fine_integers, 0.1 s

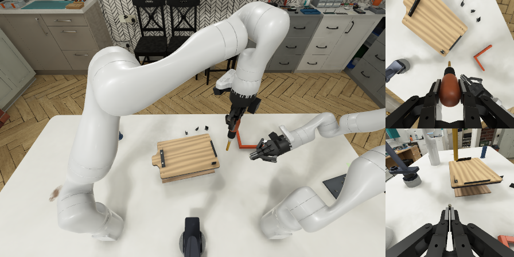R 316 -284 898, -19 87 -45, 98 15 -12, 2. L 319 -151 1125, 0 1 -100, 79 -62 0, 34. Camera -84 -1 1581, 63 -1 -77, -1 -100 0
31568,-28379,89800,-14384,-15622,-7528,156,31922,-15133,112535,-28191,-13749,-15,3379

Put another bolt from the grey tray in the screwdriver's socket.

32524,-23007,90378,-12760,-15567,-8090,0,31922,-15112,112653,-28185,-13757,-2,29
